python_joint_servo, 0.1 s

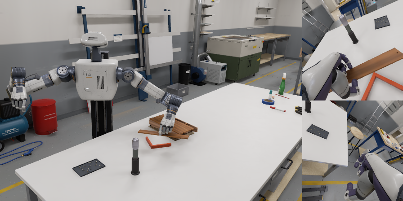R joints 40 62 -11 116 73 -92 13, 501 -340 258, 0 0 -100, 94 34 0, 30, tips 16 16 107, 16 79 108, 6 44 74, -10 40 66, -21 39 60. L joints 0 57 16 101 79 -76 -15, 482 445 105, -3 -16 -99, -94 34 -3, 19, tips 17 -23 107, 19 -70 108, 6 -45 63, -10 -43 56, -22 -42 51. Torso joints 632. Base. Camera 1897 305 815, -94 5 -33, 4 100 3
right.servo_j([0.698, 1.084, -0.191, 2.025, 1.273, -1.598, 0.219])
right.gripper.move(0.030)
right.move_thumb(0.016, 0.016, 0.107)
right.move_index(0.016, 0.079, 0.108)
right.move_middle(0.006, 0.044, 0.074)
right.move_ring(-0.010, 0.040, 0.066)
right.move_little(-0.021, 0.039, 0.060)
left.servo_j([0.006, 0.997, 0.282, 1.768, 1.372, -1.321, -0.262])
left.gripper.move(0.019)
left.move_thumb(0.017, -0.023, 0.107)
left.move_index(0.019, -0.070, 0.108)
left.move_middle(0.006, -0.045, 0.063)
left.move_ring(-0.010, -0.043, 0.056)
left.move_little(-0.022, -0.042, 0.051)
torso.move(0.632)
base.move(0.000, 0.000, 0.000)

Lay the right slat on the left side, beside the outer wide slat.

right.servo_j([0.697, 1.084, -0.191, 2.025, 1.273, -1.598, 0.219])
right.move_middle(0.006, 0.043, 0.074)
left.servo_j([0.085, 1.007, 0.189, 1.775, 1.517, -1.413, -0.465])
left.gripper.move(0.004)
left.move_thumb(0.018, -0.040, 0.100)
left.move_index(0.020, -0.054, 0.100)
left.move_ring(-0.011, -0.043, 0.056)
left.move_little(-0.021, -0.042, 0.051)
